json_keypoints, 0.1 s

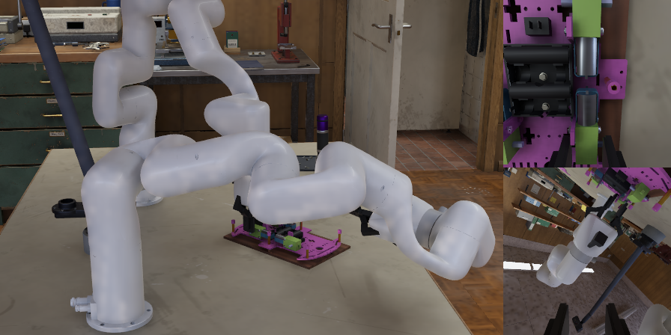R 549 -199 170, -71 70 12, -62 -54 -57, 34. L 347 13 55, 1 -1 -100, -73 -68 0, 28. Camera 208 -1636 709, 8 95 -30, 100 -8 0
{"right": {"points": [634.0, -282.5, 156.4, 565.7, -184.5, 185.7, 532.2, -213.6, 155.3]}, "left": {"points": [346.5, 14.0, 174.5, 329.4, -3.4, 54.6, 364.9, 29.5, 54.5]}}

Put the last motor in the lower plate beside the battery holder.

{"right": {"points": [633.7, -282.5, 156.6, 565.6, -184.4, 185.9, 532.0, -213.4, 155.4]}, "left": {"points": [347.5, 14.1, 175.6, 330.3, -3.4, 55.7, 365.6, 29.5, 55.6]}}
